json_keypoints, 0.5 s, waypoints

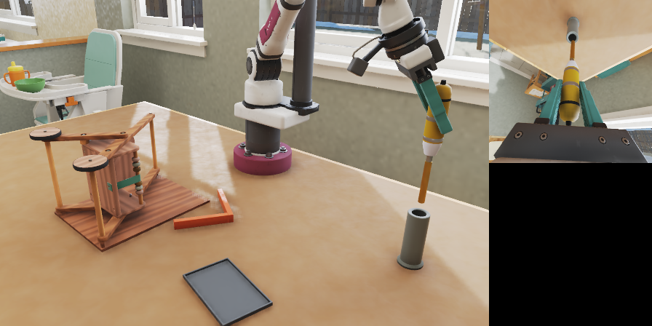R 154 526 1043, -33 39 -86, -76 -64 0, 31. Camera 865 758 1261, -66 -64 -40, -69 72 0
{"arm": {"points": [193.3, 479.2, 1146.3, 173.7, 542.2, 1042.8, 134.4, 509.0, 1042.8]}}

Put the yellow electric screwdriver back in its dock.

{"arm": {"points": [193.7, 483.1, 1082.5, 163.2, 535.7, 978.4, 147.0, 522.0, 978.4]}}
